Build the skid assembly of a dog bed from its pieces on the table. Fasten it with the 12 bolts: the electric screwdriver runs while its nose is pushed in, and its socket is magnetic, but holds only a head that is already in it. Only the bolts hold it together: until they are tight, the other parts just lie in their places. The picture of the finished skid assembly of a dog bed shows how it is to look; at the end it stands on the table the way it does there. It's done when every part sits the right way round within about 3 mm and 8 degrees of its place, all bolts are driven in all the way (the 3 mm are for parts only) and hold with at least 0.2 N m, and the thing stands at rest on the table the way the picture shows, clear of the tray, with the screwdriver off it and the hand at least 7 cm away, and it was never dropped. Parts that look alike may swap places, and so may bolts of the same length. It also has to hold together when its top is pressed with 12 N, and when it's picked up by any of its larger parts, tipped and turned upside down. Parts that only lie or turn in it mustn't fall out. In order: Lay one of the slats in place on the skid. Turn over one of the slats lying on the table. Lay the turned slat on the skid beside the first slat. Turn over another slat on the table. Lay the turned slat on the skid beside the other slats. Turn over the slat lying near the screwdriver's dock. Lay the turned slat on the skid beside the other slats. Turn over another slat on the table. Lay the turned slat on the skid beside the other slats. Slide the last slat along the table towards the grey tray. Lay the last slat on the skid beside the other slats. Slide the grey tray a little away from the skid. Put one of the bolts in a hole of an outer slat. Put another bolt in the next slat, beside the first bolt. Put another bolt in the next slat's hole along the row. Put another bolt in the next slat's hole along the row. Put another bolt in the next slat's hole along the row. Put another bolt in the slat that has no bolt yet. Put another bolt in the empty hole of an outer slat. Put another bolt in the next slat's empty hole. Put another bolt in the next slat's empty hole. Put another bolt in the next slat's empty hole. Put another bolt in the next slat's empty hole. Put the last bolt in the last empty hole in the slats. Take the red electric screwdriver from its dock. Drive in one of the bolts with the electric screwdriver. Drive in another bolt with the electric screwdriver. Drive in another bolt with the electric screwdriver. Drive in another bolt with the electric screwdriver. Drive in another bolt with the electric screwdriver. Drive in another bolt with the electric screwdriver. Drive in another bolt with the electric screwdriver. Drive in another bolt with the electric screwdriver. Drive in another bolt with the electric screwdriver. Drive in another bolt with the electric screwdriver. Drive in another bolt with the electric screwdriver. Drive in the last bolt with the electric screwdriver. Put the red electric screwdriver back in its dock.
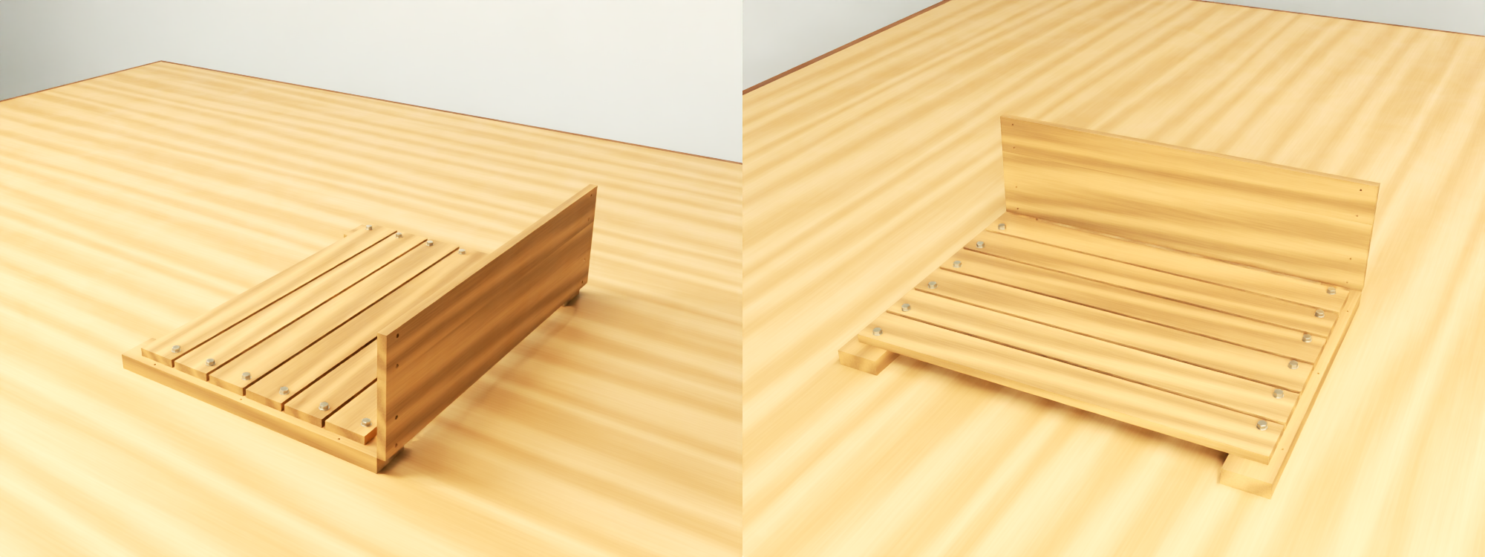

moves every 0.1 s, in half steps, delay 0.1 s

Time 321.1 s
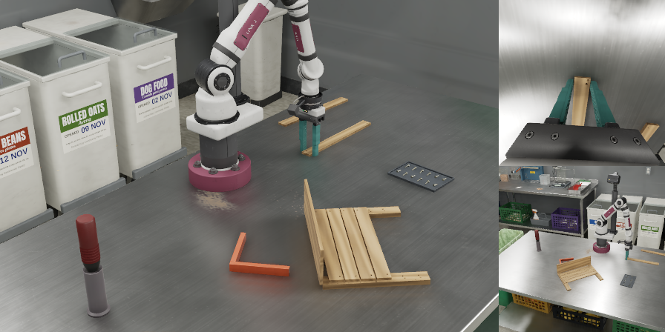C527 R536740735500600500428500569033

R500500500500500500497
hold
hold
R500500500500500500496
R500500500500500500509
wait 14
R504494500
R512480502500498500500
R524462507501494498500
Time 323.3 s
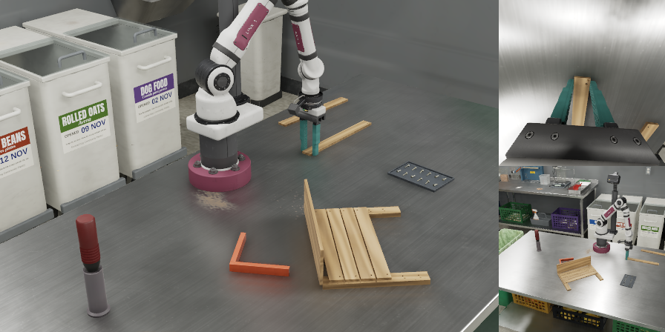C527 R536739735500600500428500569031

R536442509501490498500
R545424510502488497508
R550410505504486498500
R550404501505486496500
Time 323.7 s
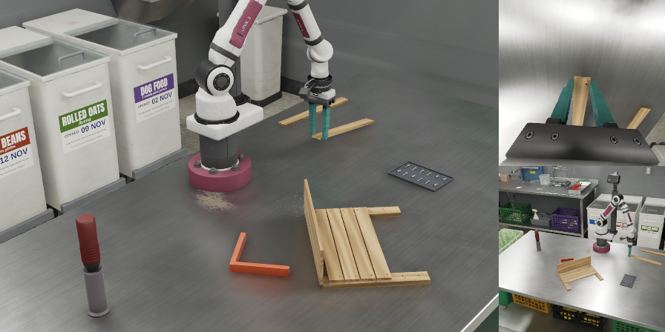C527 R544725737502600502423500563031

R547400494506484494500
R542398487507482495500
R535398479507482495500
R530398471507482495500
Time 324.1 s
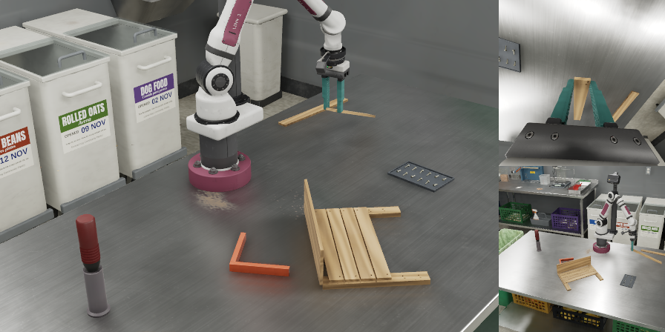C527 R552707736504600507416500555031

R523400463507482495500
R517402454506486497500
R511406444506492497500
R509412436506500497500
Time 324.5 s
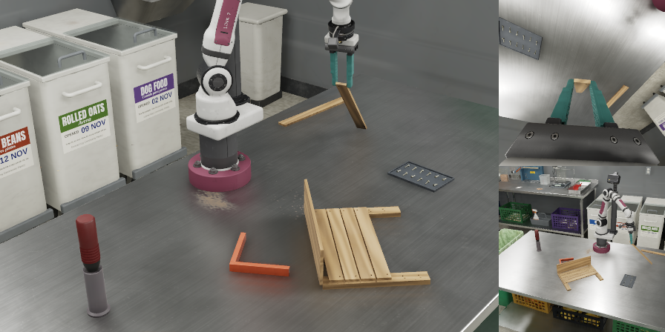C527 R557683727507599515410500543031

R505416430506510497500
R503426421504518498500
R503440410503522499500
R502460400500522500500
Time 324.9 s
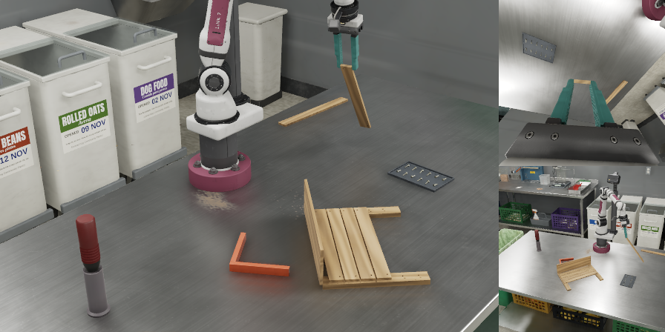C527 R559666712511598519414500550031

R497480392500524500500
R482494393498526499500
R458500400497526501500
R433504416496526502500
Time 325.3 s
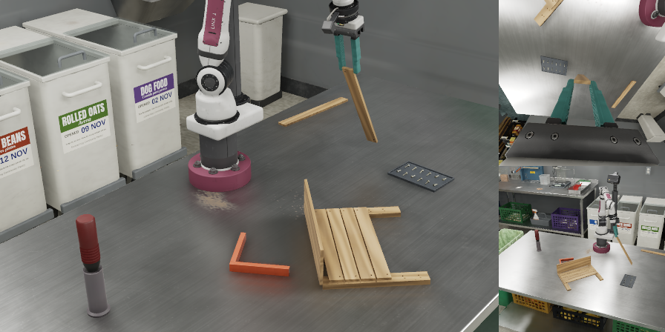C527 R557662690515597518424499564031

R415506436496524502500
R407506454496520502500
R412506469498516503500
R427506479500512504500
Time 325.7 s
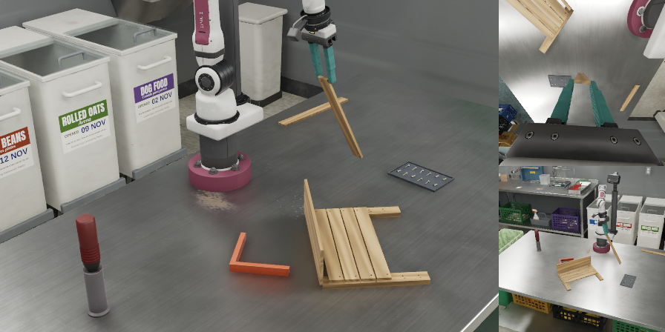C527 R540662678518597515435501576031

R443504486
R464504491499504502500
R481502496
hold
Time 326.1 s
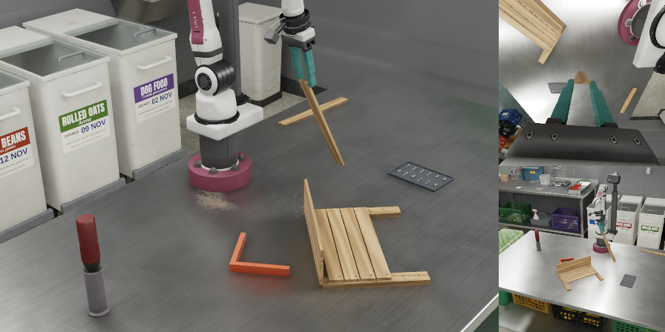C527 R530663676518597514438500579031

hold
hold
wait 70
R500500500499500502505
R503502502497500505500
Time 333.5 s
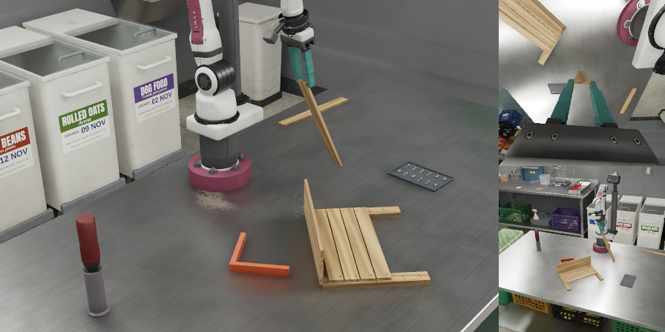C527 R529663675518598514439500579031

R506506506492500509500
R511508509487500515500
R516510512483500522500
R519512515481500526500
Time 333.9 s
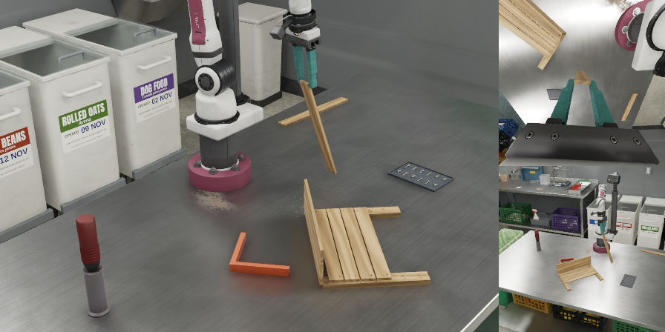C527 R531665677508600506439500579031

R521512516480500528500
R521510516480500528500
R522508517479500529500
R528508520477500528500
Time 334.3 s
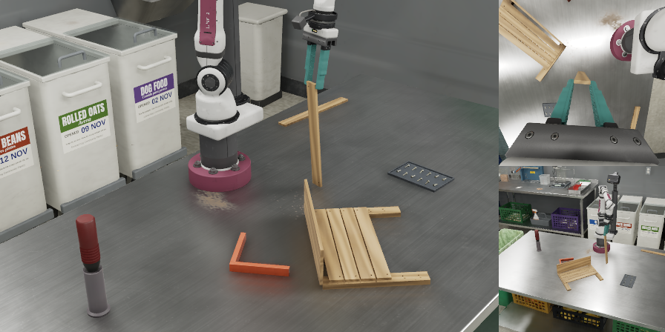C527 R535667680486599490439500579031

R535510527479500525500
R554516542487500518500
R572522555494500510500
R580526561498500503500
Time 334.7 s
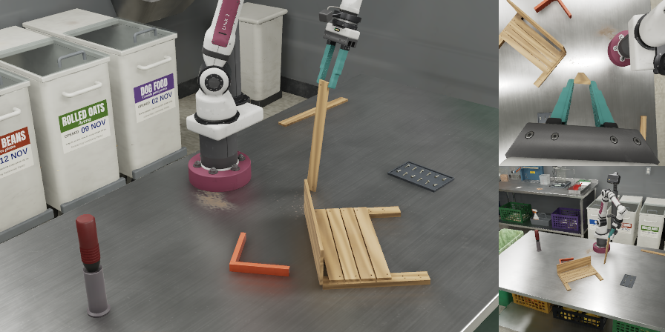C527 R544670687469592477439500579031

R582530562
R582536562
R582540562506498494500
R580546561508500491500
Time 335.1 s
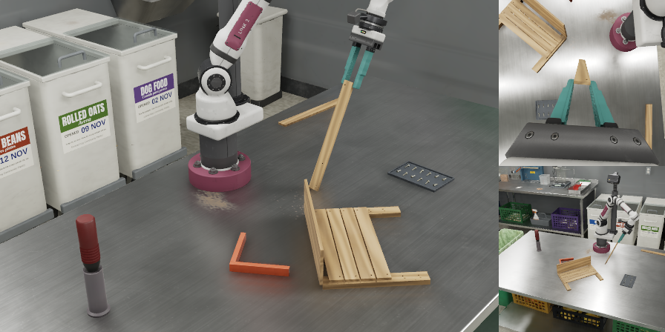C527 R561676700468591475439500579031

R578552561510500487500
R578558558512500484500
R576564557515498481500
R573572553517498478500
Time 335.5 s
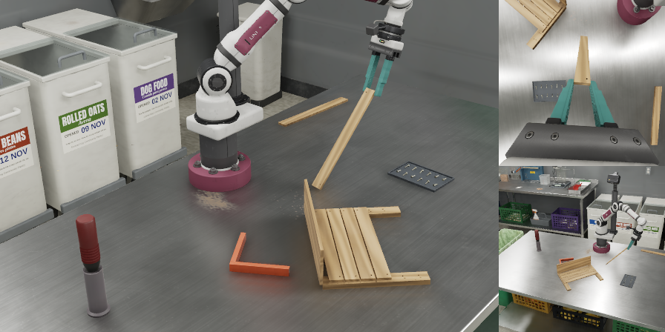C527 R575686711473594479439500579031

R568578550518500476505
R560584543518500476500
R553592537518500476500
R545598530517500478500
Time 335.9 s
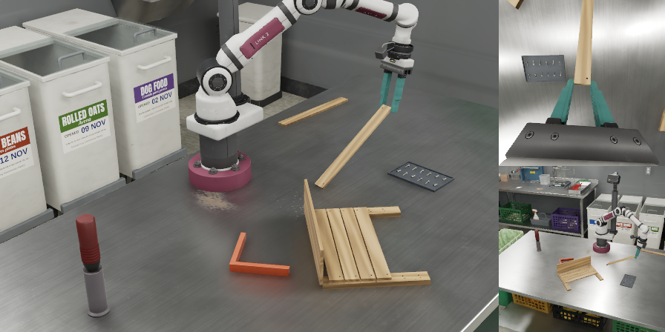C527 R590705723488599490438500579030

R538598526515500481500
R530598519513500485500
R523594513509500489500
R516582509
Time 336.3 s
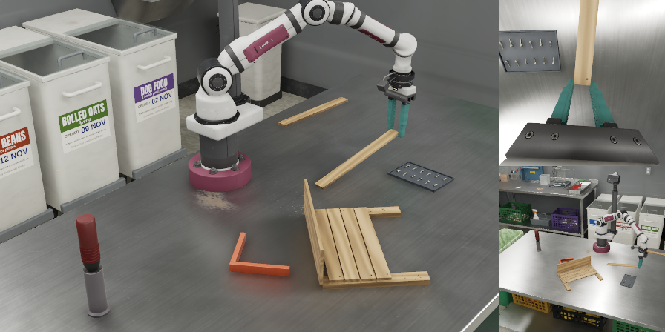C527 R596725728498600499438500579031

R510568503503502495500
R506548501
R504530500504500498515
R503514499
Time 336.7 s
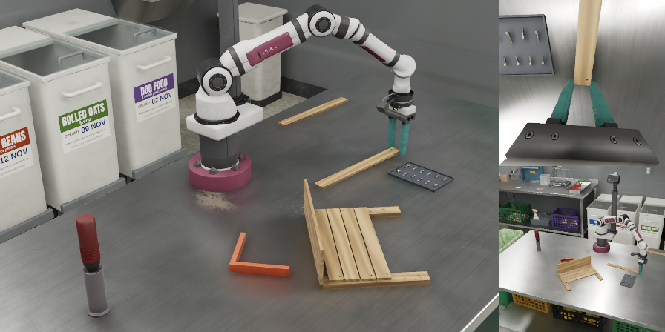C527 R598738729500600500439500579031

R502504497501500498500
hold
hold
hold
hold
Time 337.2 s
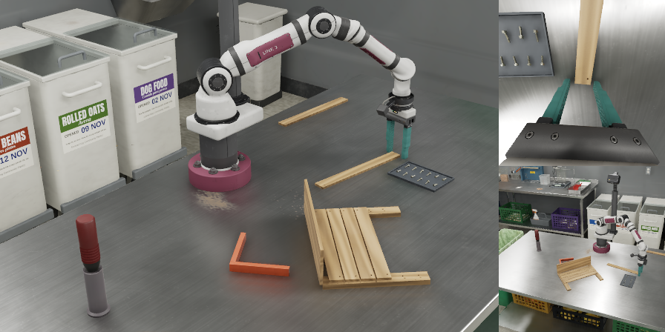C527 R598739729501600501439500579046

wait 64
R498490499
R496474495
R479468481
R454470460499498502500
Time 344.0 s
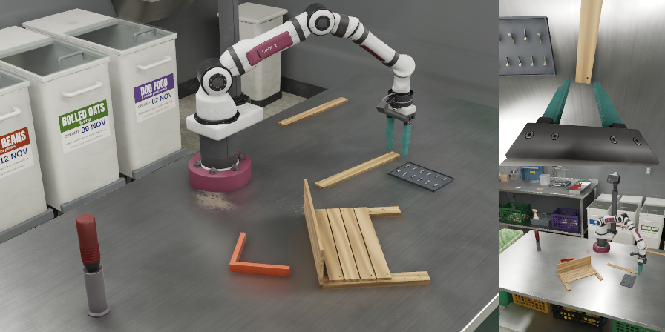C527 R597736728501600501439500579046

R435474445
R424476439
R417478439
R417480439
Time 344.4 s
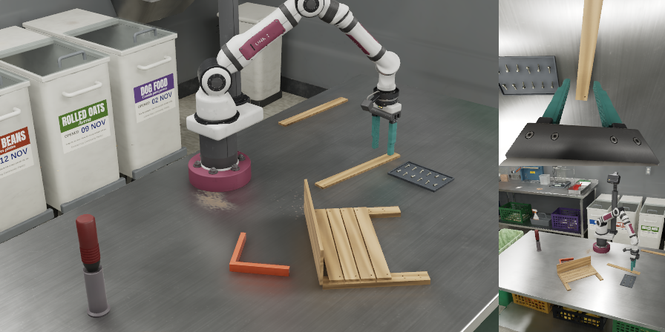C527 R584731717501600501438500578046

R424490448499502502500
R438504460
R459516475
R481526489
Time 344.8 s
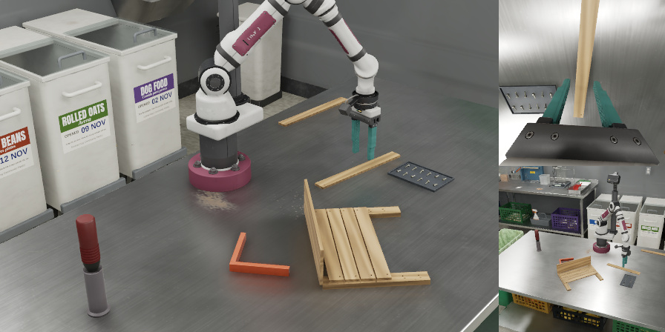C527 R570729707502600501439500579046

R495524497
hold
hold
hold
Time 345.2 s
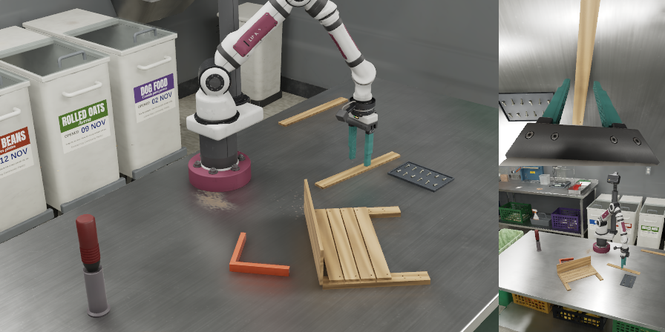C527 R569733706501600501439500579046

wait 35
R500504500
R498512499
R498520499
R500524500
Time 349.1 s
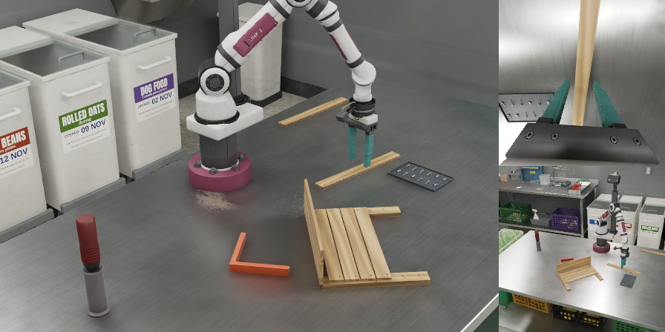C527 R568734706501600501439500579046

R502522501500502500500
R499516502
R500510500500500500480
hold
